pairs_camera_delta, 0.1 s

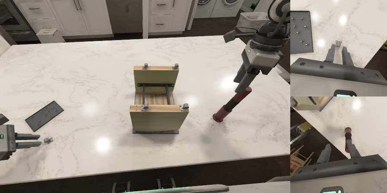R 308 -41 401, 0 73 68, 41 -62 67, 50. L -437 177 491, 41 28 87, 59 65 -49, 23. Base. Head -4 53. Camera 1306, 0 -60 -80

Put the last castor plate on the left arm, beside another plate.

R: position x=+31 y=-4 z=-2 rotation rx=+6.2 ry=-8.7 rz=-9.0 | base forward=+0 left=+0 turn_left=+0.0 | head pan=+0.0 tilt=-0.1
